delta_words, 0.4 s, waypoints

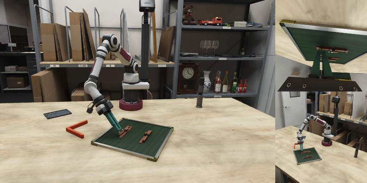R -90 403 824, 57 77 -27, 40 2 92, 6. Camera 1212, 0 25 97, 100 -2 0

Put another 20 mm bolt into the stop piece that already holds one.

R down 4 close 6
